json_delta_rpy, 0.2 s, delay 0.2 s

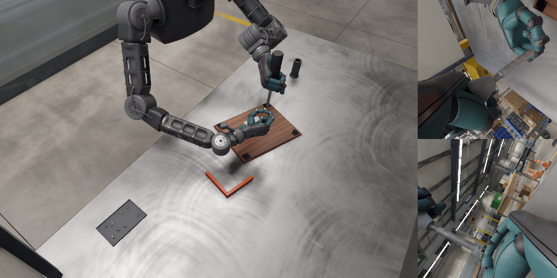R 536 -65 182, -30 92 24, 95 31 2, 0, tips 18 39 106, 20 51 108, 7 45 63, -10 43 56. L 602 -54 320, 92 32 -23, -24 92 32, 0, tips 36 -62 103, 20 -35 73, 5 -34 72, -9 -30 68. Base. Camera 936 -801 962, -45 47 -76, 72 69 0

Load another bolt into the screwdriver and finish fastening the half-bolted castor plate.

{"right": {"position": {"x": -0.4, "y": 0.3, "z": -0.1}}}
